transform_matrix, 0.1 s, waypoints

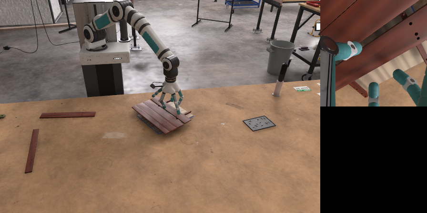R 558 422 70, 0 1 -100, -51 86 1, 65, tips 0 -41 146, 112 -36 130, 24 33 146, -23 33 147, -112 -37 130. Base. Camera 1744 202 864, -82 11 -56, 14 99 0
matrix: -0.860 -0.510 0.001 0.558 -0.510 0.860 0.010 0.422 -0.006 0.008 -1.000 0.070; gripper: 0.065; thumb: 0.000 -0.041 0.146; index: 0.112 -0.036 0.130; middle: 0.024 0.033 0.146; ring: -0.023 0.033 0.147; little: -0.112 -0.037 0.130
base: 0.000 0.000 0.000

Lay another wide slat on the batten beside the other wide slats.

matrix: -0.860 -0.510 0.001 0.558 -0.510 0.860 0.009 0.422 -0.005 0.008 -1.000 0.079; gripper: 0.077; thumb: 0.000 -0.048 0.146; middle: 0.028 0.038 0.146; ring: -0.028 0.038 0.147; little: -0.112 -0.036 0.130
